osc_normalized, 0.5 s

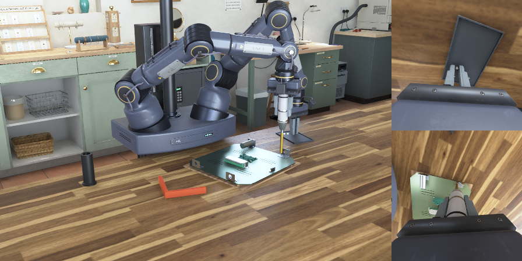R 417 229 185, -1 0 -100, 86 50 0, 35. L 232 473 17, 0 0 -100, 2 -100 0, 10. Base. Camera 1546 -836 614, -81 50 -31, 53 85 -2

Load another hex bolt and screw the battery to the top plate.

[0.002, 0.004, -0.016, 0.000, 0.000, 0.000, 1.00, 0.000, 0.000, 0.000, 0.000, 0.000, 0.000, 0.82, 0.000, 0.000, 0.000]
